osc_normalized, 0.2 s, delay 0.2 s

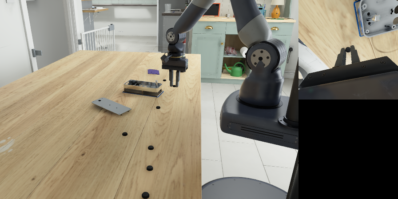R 438 -75 36, 0 0 -100, 99 12 0, 17. Base. Camera -5 991 429, 44 -81 -38, -88 -47 0

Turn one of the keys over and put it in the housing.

[0.191, 0.091, 0.077, -0.005, 0.001, -0.014, 0.74, 0.000, 0.000, 0.000]
